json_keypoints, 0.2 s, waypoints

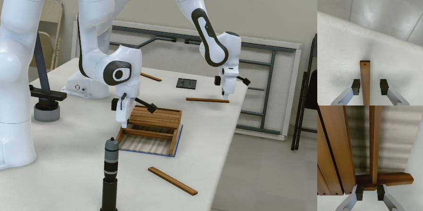R 345 -73 68, 0 0 -100, 11 -99 0, 25. L 635 511 41, 0 0 -100, 30 -95 0, 36. Camera 830 -1692 751, -21 92 -34, 97 25 8
{"right": {"points": [345.4, -73.0, 188.1, 342.6, -50.8, 68.2, 347.6, -95.0, 68.1]}, "left": {"points": [634.5, 511.0, 161.4, 642.8, 484.4, 41.4, 626.3, 537.4, 41.4]}}

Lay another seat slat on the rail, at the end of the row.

{"right": {"points": [345.5, -72.8, 188.1, 342.7, -50.5, 68.2, 347.7, -94.8, 68.1]}, "left": {"points": [634.7, 519.7, 145.3, 643.4, 493.3, 25.4, 626.9, 546.3, 25.3]}}
